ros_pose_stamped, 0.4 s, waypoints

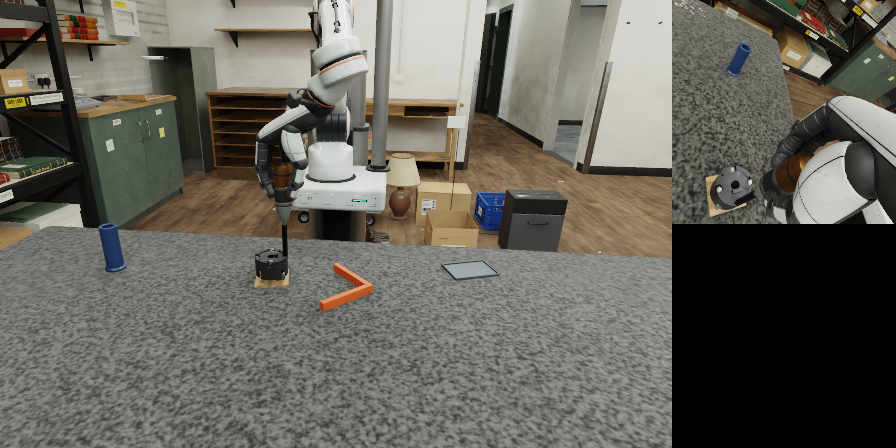R 594 -33 217, -1 0 -100, -50 -87 0, 28, tips 23 44 175, 33 93 178, 8 94 177, -14 61 79, -31 59 72. Base. Camera 1462 178 487, -93 -10 -36, -11 99 1
pose: {position: {x: 0.5941, y: -0.0327, z: 0.2166}, orientation: {x: -0.966, y: 0.257, z: 0.006, w: 0.001}}
gripper: {position: 0.0279}
thumb: {thumb_x: 0.0231, thumb_y: 0.0444, thumb_z: 0.1751}
index: {index_x: 0.0333, index_y: 0.0932, index_z: 0.1776}
middle: {middle_x: 0.0083, middle_y: 0.0940, middle_z: 0.1770}
ring: {ring_x: -0.0142, ring_y: 0.0609, ring_z: 0.0794}
little: {little_x: -0.0308, little_y: 0.0595, little_z: 0.0717}
base: {forward: 0.0000, left: 0.0000, turn_left: 0.000}

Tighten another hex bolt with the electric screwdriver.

pose: {position: {x: 0.5997, y: -0.0371, z: 0.2366}, orientation: {x: -0.966, y: 0.257, z: 0.007, w: 0.002}}
gripper: {position: 0.0124}
thumb: {thumb_x: 0.0235, thumb_y: 0.0660, thumb_z: 0.1681}
index: {index_x: 0.0317, index_y: 0.0829, index_z: 0.1750}
middle: {middle_x: 0.0082, middle_y: 0.0800, middle_z: 0.1716}
ring: {ring_x: -0.0144, ring_y: 0.0613, ring_z: 0.0789}
little: {little_x: -0.0302, little_y: 0.0595, little_z: 0.0718}
base: {forward: 0.0006, left: 0.0003, turn_left: 0.001}
